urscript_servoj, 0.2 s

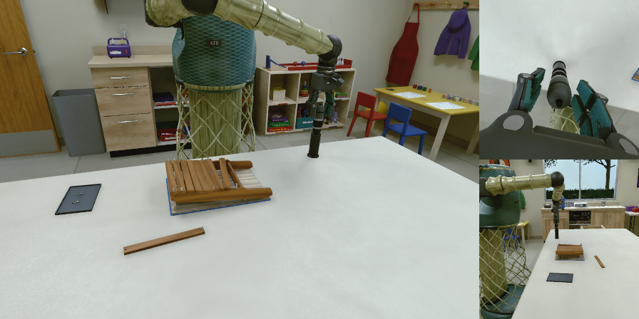R joints 96 -17 74 97 94 71 -79, 409 400 188, -1 0 -100, 21 -98 0, 60. Torso joints 742. Base. Camera 1463 4 517, -89 8 -45, 8 100 2
servoj([1.6762, -0.3017, 1.2858, 1.6956, 1.6451, 1.2461, -1.3841])
rq_move(118)
set_torso([0.742])
set_base([0.000, 0.000, 0.0000])

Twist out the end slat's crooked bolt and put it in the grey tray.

servoj([1.7249, -0.2867, 1.3482, 1.7099, 1.6967, 1.2905, -1.3923])
set_base([0.000, 0.000, -0.0002])
